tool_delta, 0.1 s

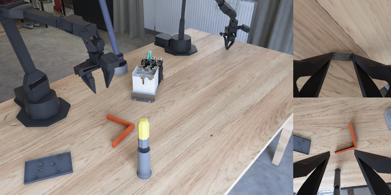R -163 474 803, 10 99 -5, 72 -3 69, 50. L 502 639 1586, 2 99 10, 5 -10 99, 39. Camera 664, 0 54 84, 100 1 0

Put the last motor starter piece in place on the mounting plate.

R500500500 L501489483500502503490
